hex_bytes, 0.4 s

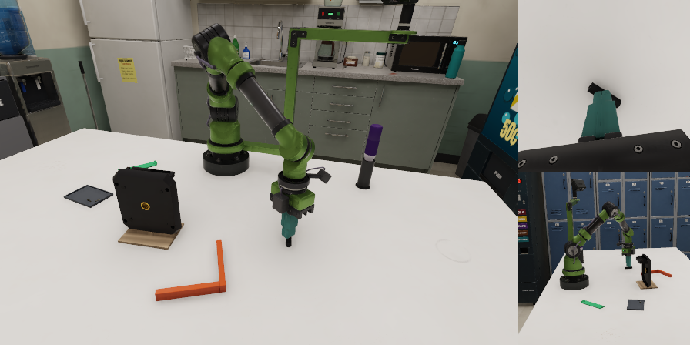R 84 440 536, 0 100 0, 63 0 -78, 0. Camera 468, 1 47 89, 100 -3 0

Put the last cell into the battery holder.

7F87FA817800800800F3F
